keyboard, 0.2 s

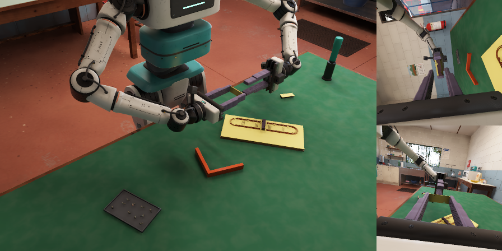R 175 664 1001, 77 2 64, 64 1 -77, 58. L 224 664 1040, -77 0 -64, 0 100 0, 32. Base. Camera 854, 1 63 78, 100 -1 0

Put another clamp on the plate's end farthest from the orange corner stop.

R> d2 r1 w2 l1 x10
